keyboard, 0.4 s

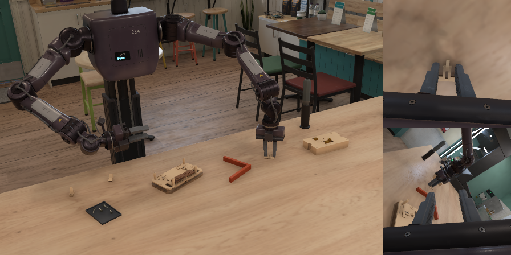R -213 702 1543, 91 0 41, 21 -87 -46, 38. L 277 889 1675, 0 100 0, 95 0 -33, 24. Base. Camera 1662, -2 41 91, 100 5 0

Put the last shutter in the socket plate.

L> d1 x3
